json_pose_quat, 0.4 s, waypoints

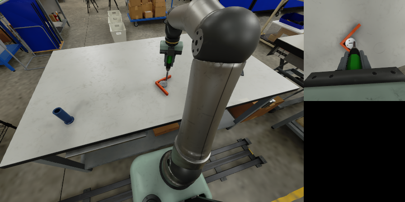R 524 -104 162, 2 0 -100, -35 -94 0, 27. Base. Camera 4 131 550, 58 -15 -80, -25 -97 0
{"arm": {"position": [0.524, -0.104, 0.162], "rotation": [0.000, -0.984, 0.179, -0.009], "gripper": 0.027}, "base": [0.000, 0.000, 0.000]}

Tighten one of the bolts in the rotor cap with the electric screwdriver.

{"arm": {"position": [0.518, -0.102, 0.151], "gripper": 0.000}}
